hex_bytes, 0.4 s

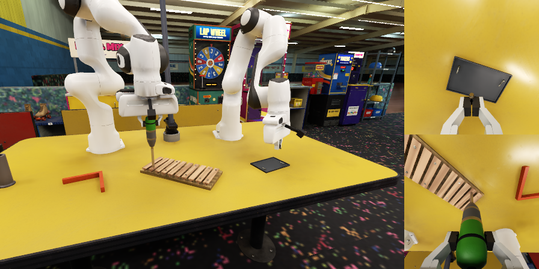R -187 181 706, -4 99 15, -95 1 -31, 36. L 334 309 814, 8 99 -7, -67 0 -74, 2. Camera 401, 0 30 95, 100 -1 0

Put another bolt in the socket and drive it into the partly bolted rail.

9D08028267F259D804FFA7788A97B090C9C4297FFF
